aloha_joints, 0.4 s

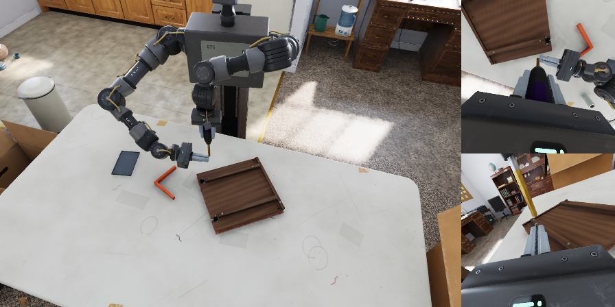R joints 58 41 -100 97 3 31 -120, 471 -46 126, 0 99 -10, 99 -1 -11, 2. L joints 118 -5 -107 92 -69 27 8, 477 -30 288, 0 0 -100, 0 -100 0, 33. Torso joints 733. Base. Camera 1305 149 1166, -64 -7 -76, -11 99 1
[2.055, -0.088, -1.872, 1.600, -1.206, 0.472, 0.132, 0.30, 1.020, 0.720, -1.747, 1.685, 0.059, 0.549, -2.088, 0.02, 0.733, 0.000, 0.000, 0.000]

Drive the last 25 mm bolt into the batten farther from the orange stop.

[2.057, -0.088, -1.871, 1.601, -1.207, 0.473, 0.132, 0.00, 0.998, 0.690, -1.747, 1.665, 0.109, 0.564, -2.195, 0.04, 0.733, 0.000, 0.000, 0.000]
